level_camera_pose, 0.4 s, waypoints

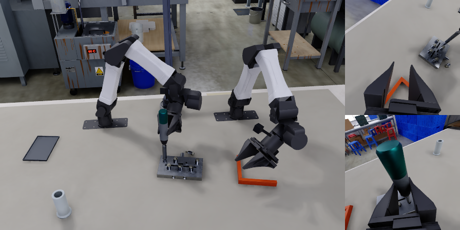R -41 682 859, -27 38 -88, -96 0 29, 30. L 219 729 750, -69 64 -35, -42 4 91, 40. Camera 847, -1 58 81, 100 1 0
R490671465473538412404500529030 L555682438431564465458504591040

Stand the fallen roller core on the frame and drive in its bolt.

R490670465473538412404500529021 L552682439430564469475518595040
